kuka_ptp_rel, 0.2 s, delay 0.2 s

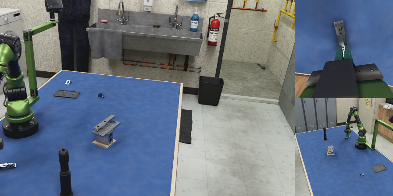R joints 54 23 -29 129 12 38 -137, 56 -313 26, 1 0 -100, 46 -89 1, 9. Camera 770 -1210 832, -10 90 -42, 99 14 6

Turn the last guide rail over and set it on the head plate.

PTP_REL {A1 -1.00, A2 -1.51, A3 -1.08, A4 -0.20, A5 -2.07, A6 1.81, A7 0.88}
GRIP(0.0)
